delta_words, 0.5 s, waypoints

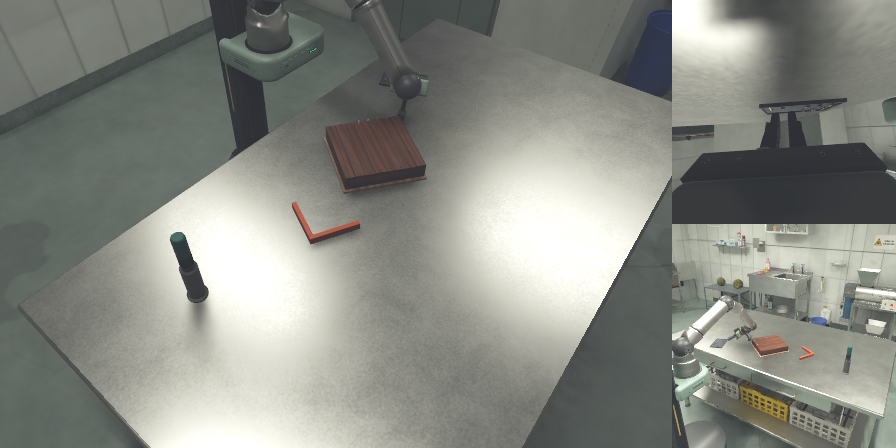R 243 899 1383, 19 54 82, -97 0 23, 11. Base. Camera 933, 0 75 66, 100 0 0

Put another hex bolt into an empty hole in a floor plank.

R right 10 down 14 away 37 tipaway 9 ccw 1 tipright 2
